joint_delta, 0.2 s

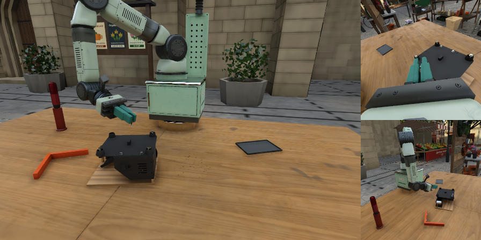R joints 43 58 5 120 68 69 4, 369 -72 151, 33 89 -32, 94 -34 0, 8. Camera 934 229 353, -92 -21 -32, -22 97 0

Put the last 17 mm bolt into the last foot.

R547557505447482572498492
